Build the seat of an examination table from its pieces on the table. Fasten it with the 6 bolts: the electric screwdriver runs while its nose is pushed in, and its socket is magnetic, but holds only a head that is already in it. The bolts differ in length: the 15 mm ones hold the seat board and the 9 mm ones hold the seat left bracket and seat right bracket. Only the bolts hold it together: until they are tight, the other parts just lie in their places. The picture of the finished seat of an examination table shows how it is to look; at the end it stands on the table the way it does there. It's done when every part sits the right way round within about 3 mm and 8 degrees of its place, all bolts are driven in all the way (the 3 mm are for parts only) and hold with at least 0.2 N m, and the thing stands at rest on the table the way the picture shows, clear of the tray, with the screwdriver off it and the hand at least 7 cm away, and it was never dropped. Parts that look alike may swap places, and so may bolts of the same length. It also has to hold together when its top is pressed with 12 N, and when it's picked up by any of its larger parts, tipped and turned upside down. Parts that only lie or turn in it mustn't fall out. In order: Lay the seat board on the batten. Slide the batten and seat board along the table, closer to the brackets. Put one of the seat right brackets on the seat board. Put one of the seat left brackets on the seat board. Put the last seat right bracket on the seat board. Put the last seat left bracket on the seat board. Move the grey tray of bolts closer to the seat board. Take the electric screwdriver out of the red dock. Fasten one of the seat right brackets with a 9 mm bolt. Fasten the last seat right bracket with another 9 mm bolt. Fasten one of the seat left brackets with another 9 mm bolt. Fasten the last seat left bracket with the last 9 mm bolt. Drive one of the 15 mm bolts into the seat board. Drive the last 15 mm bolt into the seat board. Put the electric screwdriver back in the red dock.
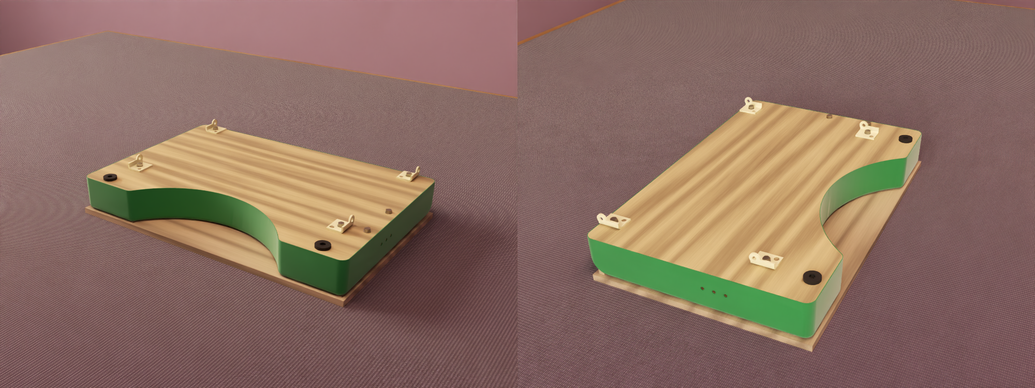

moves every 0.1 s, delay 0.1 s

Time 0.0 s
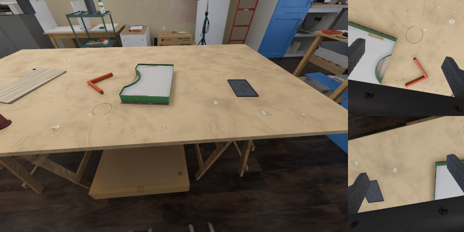C543 R522502319500600500400500490110e578481288 L442509335500600500401500490110e413486277 E495543

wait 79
E504499
E518497
E533495
E537494
hold
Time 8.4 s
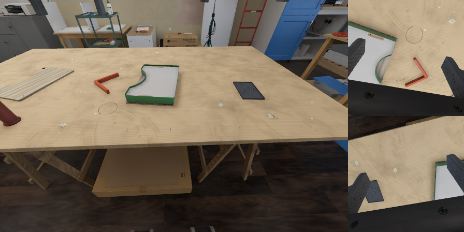C542 R527503317500600500400500496110e582481284 L449509338500600500400500496110e416487282 E499543

hold
hold
hold
hold
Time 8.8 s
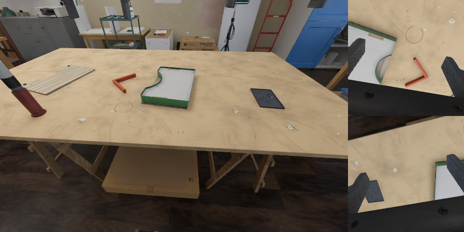C542 R535503314500600500400500505110e586481276 L458509342500600500400500505110e421487289 E504542

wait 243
B500500502
R498500501 L498500499 B500500507
R495500502500498500500 L493500498500499500500 B500500514
R491500503500497500500 L489500497500497500500 B500500522
R489500503500497500500 L486500495500496500500 B500500530
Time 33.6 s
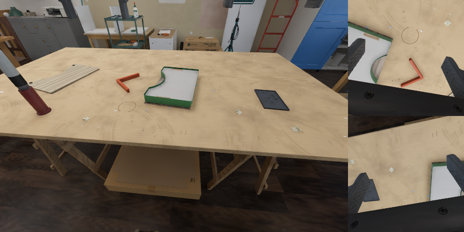C542 R534503315500600500400500503110e586481276 L457509341500600500400500504110e420487290 E504542

R489500504500497500500 L485500495500497500500 B500500537
R489500504500497500500 L486500495500497500500 B500500543
R489500503500497500500 L487500495500497500500e489498492 B500500549
R490500503500497500500 L487500494500497500500 B500500556
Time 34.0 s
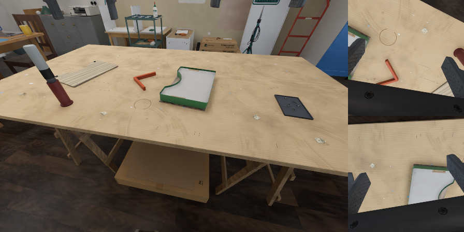C542 R529503316500600500400500499110e582481277 L451509339500600500400500499110e416488288 E504542

R490500503500497500500 L487499494500497500500 B500500562
R490500503500497500500 L488500495500497500500 B500500567
R491500502500497500500 L490500496500497500500 B500500571
R493500501 L492500496e494498494 B500500574
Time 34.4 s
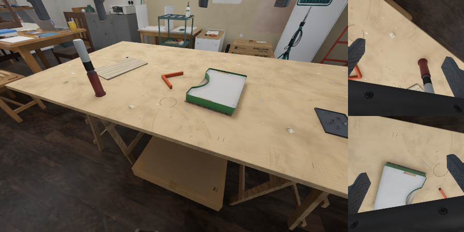C542 R525503317500600499400500494110e579481278 L445509337500600501400500494110e412488286 E504542

R494500501501498500500 L492500496500498500500 B500500577
R494500501 L493499496 B500500580
R494500501500499500500 L494500497500499500500 B500500583
R496500501500499500500 L495500498500499500500 B500500584
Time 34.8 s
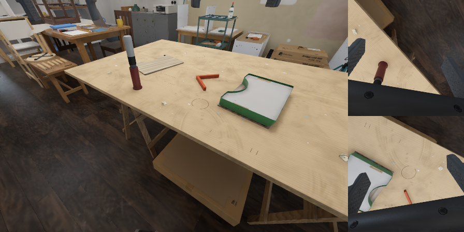C542 R522503318500600500400500492110e577481278 L442509335500600501400500492110e409487284 E504542

R498500501500499500500 L496500498 B500500584
R499500500 B500500584
B500500583
L501500501 B500500581
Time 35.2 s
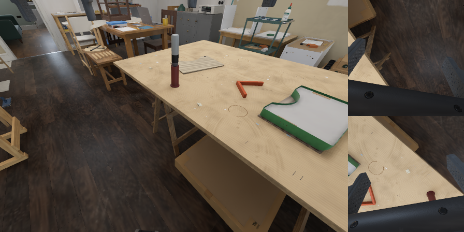C542 R521503318500600500400500491110e575481279 L441509334500600501400500491110e408488283 E504542

R502500500 L503500501 B500500578
R504500499500501500500 L504500502 B500500576
R505500499 L505499502499501500500 B500500572
R505500499500501500500 L506500503499502500500 B500500568
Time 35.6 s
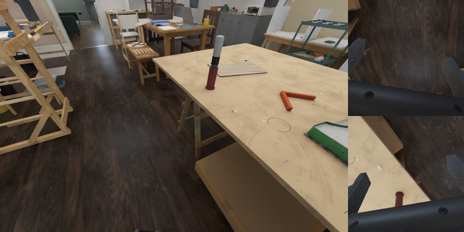C542 R522503318500600500400500492110e575481281 L443509335500600500400500491110e407487281 E504542

R506500499500502500500 L507500503500502500500 B500500563
R507500498500502500500 L508500504501502500500 B500500558
R508500497500502500500 L510500504500502500500 B500500552
R509500498500503500500 L511500505500502500500 B500500545
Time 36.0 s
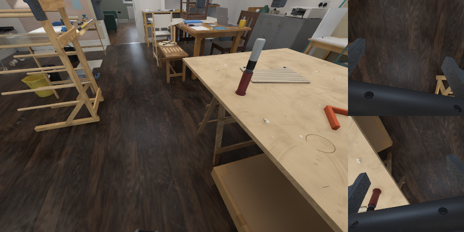C542 R525503317501600500400501494110e578481279 L445509337500600500400500494110e410487285 E504542

R510500498500503500500 L512500505500503501500 B500500538
R510500497500503500500 L512500505500503500500 B500500532
R510500496500503500500e510498493 L513500505500503500500 B500500525
R510500496500503500500 L513500505500503500500 B500500517
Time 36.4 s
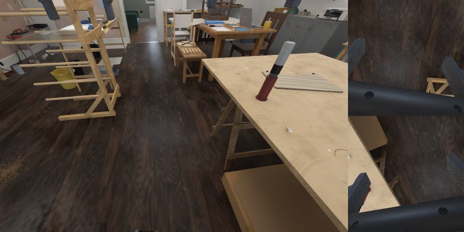C542 R529503316501600500400501499110e581481279 L450509339500600500400500498110e414487286 E504542

R512499496500503501500 L515500505500504500500 B500500509
R512500497500503500500 L515500505500504500500 B501500503
R510500497500503500500 L513500505500503500500 B506500500
R507500498500503500500 L509500504 B514500500
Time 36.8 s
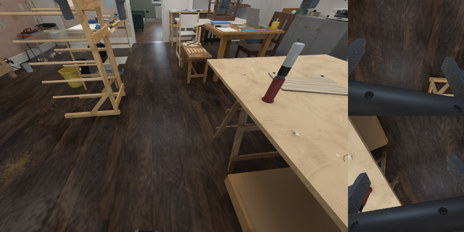C542 R534503315500600500400500503110e584481277 L456509341500600500400500504110e418486288 E504542

R504501500 L505501503500501500500 B522500500
R502501500 L502501502 B529500500
B536500500
B542500500
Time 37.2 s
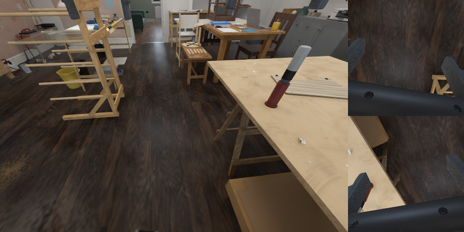C542 R535503314500600500400500505110e586482274 L458509342500600500400500505110e421486287 E504542

B548500500
L500500500 B553500500
B558500500
B563500500
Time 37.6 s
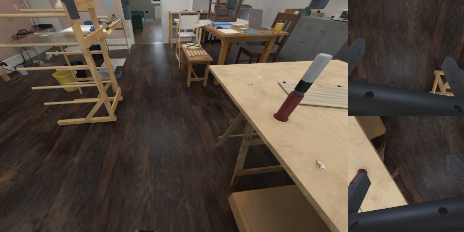C542 R535503314500600500400500505110e586482273 L458509342500600500400500505110e421486286 E504542

B566500500
B569500500
B571500500
B572500500
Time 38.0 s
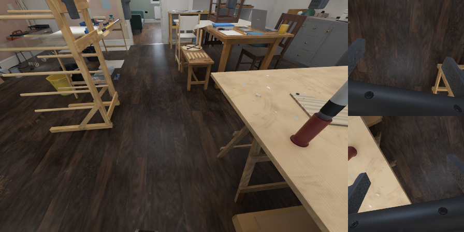C542 R535503314500600500400500505110e587482276 L458509342500600500400500505110e421486289 E504542

B572500500
B571500501
B570500501
B568500500
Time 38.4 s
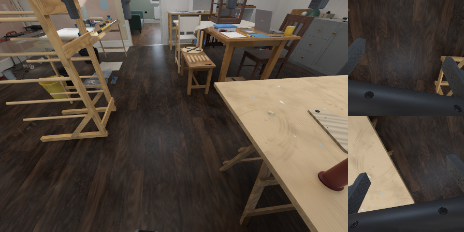C542 R535503314500600500400500505110e586482272 L458509342500600500400500505110e421486285 E504542

B565500500
R500500500 B561500500
B557500500
B552500500
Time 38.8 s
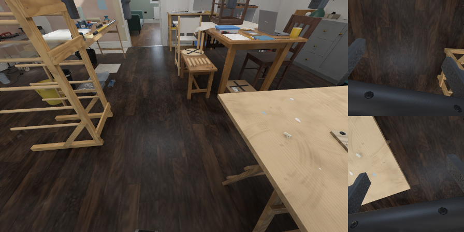C542 R535503314500600500400500505110e586482273 L458509342500600500400500505110e421486286 E504542

B546500500
B540500500
B534500500
B527500500
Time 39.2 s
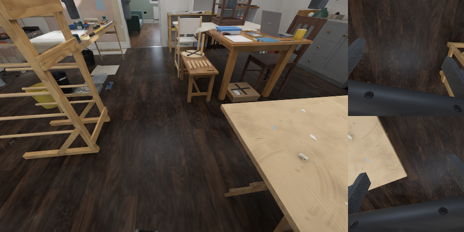C542 R535503314500600500400500505110e586482274 L458509342500600500400500505110e421486287 E504542

B519500500
B511500500
hold
L501499500 B500500496
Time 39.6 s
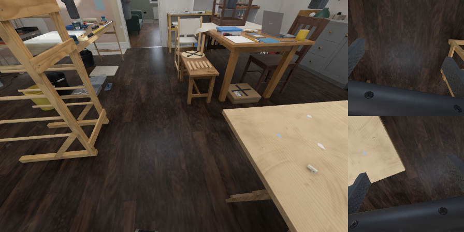C542 R535503314500600500400500505110e586482276 L458509342500600500400500505110e421486289 E504542

R503500498500501500500 L505499501500501500500 B500500489
R508500497500502500500 L510500503500502500500 B500500481
R511500497500503500500 L513501504500503500500 B500500473
R511500495500504500500e508499492 L514500504500504500500 B500500466
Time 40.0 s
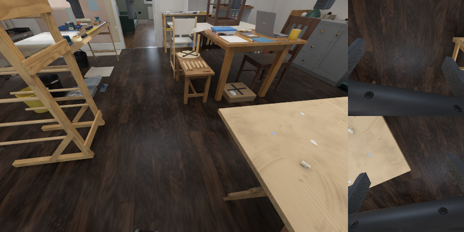C542 R537503313500600500400500507110e587482276 L461509343500600500400500507110e422486289 E504542

R510500495500504500500 L514500504500504500500 B501500460
R510500496500503500500 L514501504500503500500 B501500453
R510500496500502500500 L514500503500503500500 B500500447
R510499495500503500500e508499492 L513500503500503500500 B500500441
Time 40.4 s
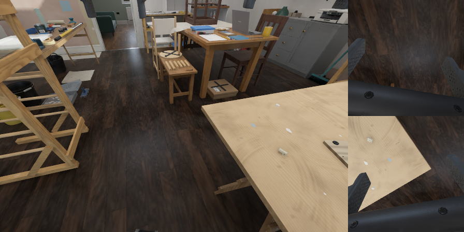C542 R542503312500600500401500512110e590482274 L467509344500600500401500512110e427486290 E504542

R509499495500503500500 L512500502501502500500 B500500436
R508500496500503500500 L511500502501502500500 B500500431
R507500496500502500500 L511500502500503500500 B500500427
R507500496500502500500e505498493 L510500502 B500500424
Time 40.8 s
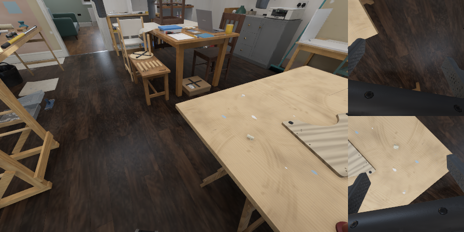C542 R546503310500600500401500516110e593482273 L472509346500600500401500516110e432486291 E504542

R506500497 L508500502500502500500 B500500421
R504500497500501500500 L506500501 B500500419
R503500498500501500500 L506500501 B500500417
R503500498500501500500 L504500501500501500500 B500500416
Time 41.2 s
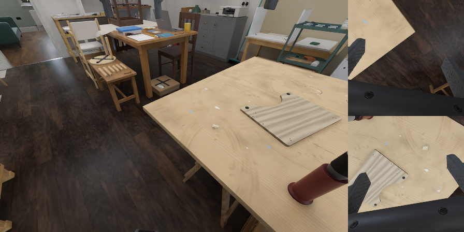C542 R548503309500600500402500518110e595482271 L476509346500600500402500518110e435487292 E504542

R503500498500501500500 L503500500 B500500416
B500500417
B500500418
R499499501 L498500500 B500500419
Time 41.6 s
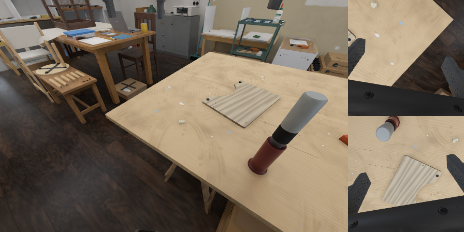C542 R549503308500600500402500520110e596482270 L477509347500600500402500519110e437487292 E504542

R498499501 L497500500 B500500422
R497500501500499500500 L496499499501499500500 B500500425
R495500502 L494499499501498500500 B500500429
R495500503500498500500 L493500499500498500500 B500500434
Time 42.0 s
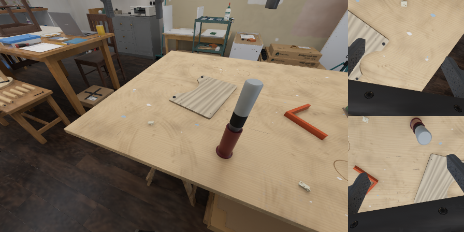C542 R547503309500600500402500519110e596482268 L475509346500600500402500518110e437486294 E504542

R494500504 L491501499500498500500 B500500439
R493500504500498499500 L490500498500498500500 B500500444
R492500503500497499500 L490500497500498500500 B500500450
R492500503500497500500 L489500497500498500500 B500500456
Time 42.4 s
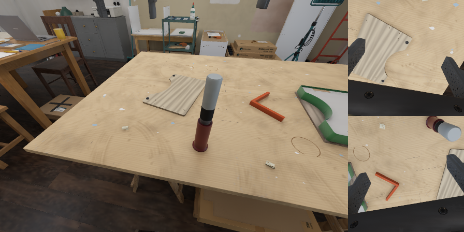C542 R545503310501600500401501515110e594481270 L471509345500600500401500515110e433486293 E504542

R492500505500497500500 L488500498500497500500 B500500463
R491500505500497500500 L487500497500497500500 B500500470
R490500505500497500500 L486500497500497500500 B500500477
R489500505500497500500e492502509 L485500496500497500500 B500500484
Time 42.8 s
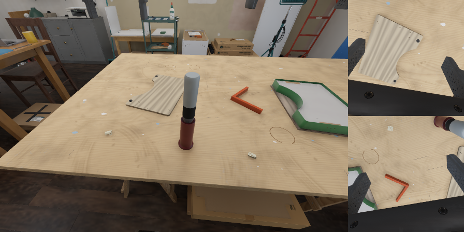C542 R541503312500600500401500511110e591481272 L466509344500600500401500511110e428487291 E504542

R489500505500497500500 L485500496500496500500 B500500492
R489500504500497500500 L485500496500497500500
R490500503500497500500 L487500496500497500500
R493500502 L491500497
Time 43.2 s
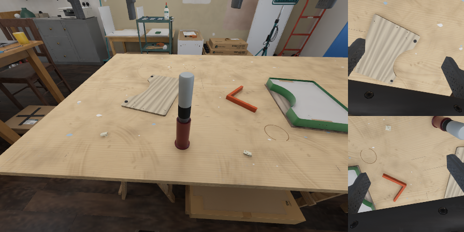C542 R537503314500600500400500507110e588481275 L460509342500600500400500506110e423487290 E504542

R497500502500499500500 L496500499
R499500501
hold
hold
hold
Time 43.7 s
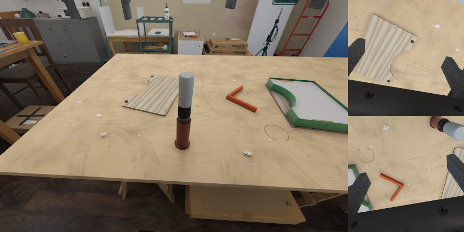C542 R535503314500600500400500505110e586481276 L458509342500600500400500505110e421487289 E504542

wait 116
R500500500500501500497 L500500500500499500496
R498503504501508500500e498495495 L500503503501492500500e500496497
R496507508502516500493e495489491 L500507507502484499494e500493494
R495511512503525500500 L501511511503475498500
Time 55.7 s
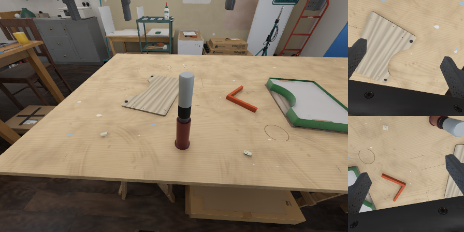C542 R534504316501600501401500517101e585479274 L458511343500600502400500493100e421485288 E504542

R495515515504532500494e494494497 L501514515503468497493
R495517517504535500500 L501516517503464496500
R494516517504536501494 L500516517504463496493e498501500
R494516517505536502500 L500516517504464496500
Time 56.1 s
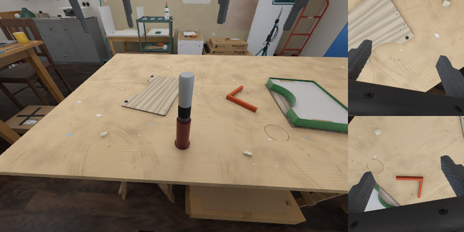C542 R532510322502600506418499557088e583477273 L459516349502600506413505451085e421486289 E504542

R495516517505536502494 L500516517503464495493
R494516518505536503500e491496501 L501517517502464494500
R494516519506536503494 L501517517502464493493
R493516517506536504500 L501516516503464493500
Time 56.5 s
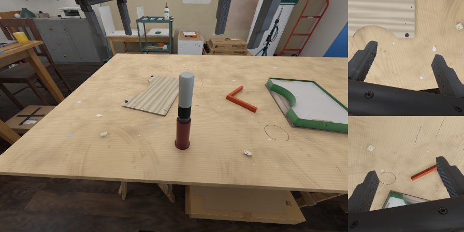C542 R530518329503599511460491591077e580477274 L459524357505599513451513414071e420488290 E504542

R493516517506536505494 L501516515502464493494
R493517518505536505500 L501516515502464492500
R494517518505536505494e486498503 L501516516502464491493e500502501
R494516517506536506500 L500516516501464490500
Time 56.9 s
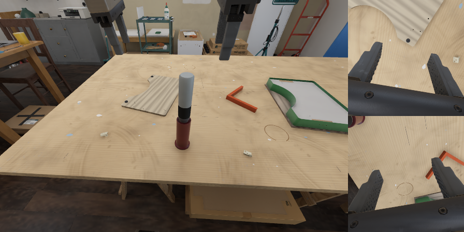C542 R527525337504598517513482598065e575476276 L459531363507598519504519402058e420490291 E504542

R494515517507535506493 L501516516501465490493
R493515518506535507500 L501516516501465490500
R493516518506535508494e490506509 L501516516501465489493
R494515518507535508500 L501516516500465489500
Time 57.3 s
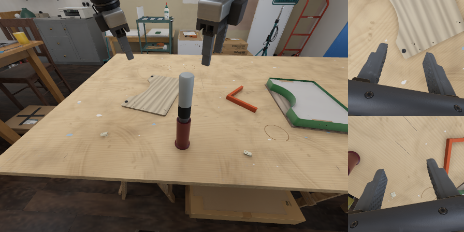C542 R524531345506597523562478575052e569476277 L459538370510596525556516419044e420492293 E504542

R495515518507535508494e493509511 L501516515500465488493e500509506
R494515518507535509500 L501516516500465487500
R493516518507535510494e493511512 L502516516500466487494
R493515518507535510500 L503516515499466487500
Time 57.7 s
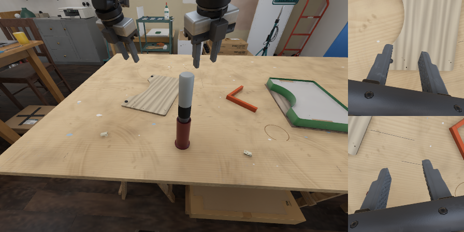C542 R521538352507595529594483531040e565479282 L460545377513594532591502458032e420495295 E504542

R493516518507534511494e493513513 L502515515499466486493e500512507
R494515518507534511500 L500516515499466485500
R494516518507534512494e491511510 L501516516499466484493
R494516517508534512500e493513511 L502515516498467484500
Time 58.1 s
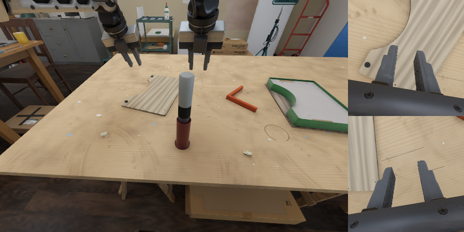C542 R518545360509593535598498480028e561484287 L460552384515591538598481508018e421499297 E504542

R494516517508534513494e494515511 L502515516498467484493e503514508
R493516518508533513500 L501516517498467483500
R493515518508533513494e490515510 L500517516498468482496
R493515517508533514500 L500518516497468482500
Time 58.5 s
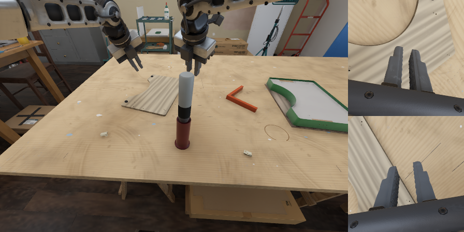C542 R515552368510591541574520436016e557490291 L461559391518588543575459552004e423505301 E504542

R494516518508533515494e490516509 L501521516497469483495
R494516518508532515500e491519510 L501526514497473484500
R494515517509532516497e492520510 L500529511498479487500e501521506
R494517517509532516500 L500526506499488493500
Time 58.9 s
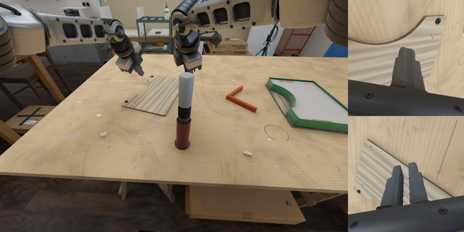C542 R512559375511588546530541414003e553498296 L461569397520585548535448578000e425511303 E504542

R494519516508531516495 L500519501500495497500
R495524513507526514500e492519507 L501510500
R497529510506520511500
R498527506504512507500
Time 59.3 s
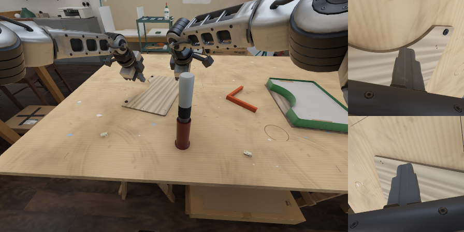C542 R510569382512586550483552416000e548507299 L461576398520584549526447581000e425516305 E504542

R498520502
R499511500 L500500499
R500504500500500500500
R500500500
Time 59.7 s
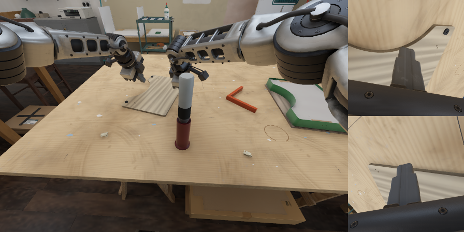C542 R509576383513585552475553419000e547512300 L461576398520585549526447580000e425516305 E504542

hold
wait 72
R499502500 L500502500
R497509500e501511502 L500509500
R495515501 L501516499
